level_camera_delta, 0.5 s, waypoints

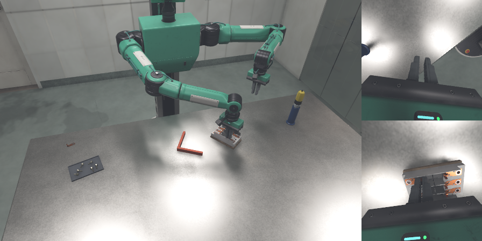R 239 889 911, 1 100 0, -77 0 64, 4. L 410 791 1162, 0 100 0, -77 -1 64, 11. Base. Camera 943, 0 65 76, 100 1 0

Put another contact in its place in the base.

R500506500500500500501 L500500500 B500500500
